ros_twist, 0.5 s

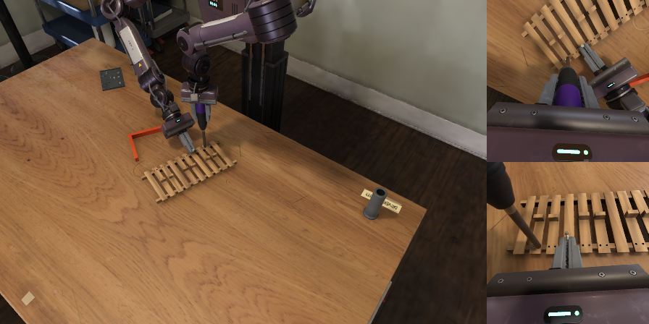R 395 43 31, 21 79 -57, 97 -25 0, 2. L 350 67 164, 0 0 -100, 51 -86 0, 31. Base. Camera 994 727 964, -53 -40 -75, -61 79 1

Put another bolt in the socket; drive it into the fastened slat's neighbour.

right_twist: {linear: {x: 0.000, y: -0.002, z: -0.004}, angular: {x: 0.00, y: 0.00, z: 0.00}}
right_gripper: {position: 0.000}
left_twist: {linear: {x: 0.000, y: -0.001, z: 0.000}, angular: {x: 0.00, y: 0.00, z: 0.00}}
left_gripper: {position: 0.000}
cmd_vel: {linear: {x: 0.000, y: 0.000}, angular: {z: 0.000}}
